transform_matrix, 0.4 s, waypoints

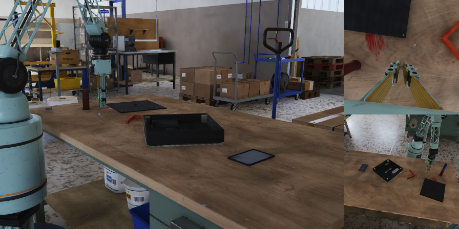R 561 -209 68, 0 0 -100, -81 -59 0, 12. Base. Camera -1205 -882 419, 96 15 -22, 16 -99 0
matrix: 0.593 -0.805 -0.001 0.561 -0.805 -0.593 0.002 -0.209 -0.002 0.000 -1.000 0.068; gripper: 0.012
base: 0.000 0.000 0.000

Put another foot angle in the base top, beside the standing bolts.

matrix: 0.193 -0.981 0.001 0.552 -0.981 -0.193 0.001 -0.210 -0.001 -0.002 -1.000 0.063
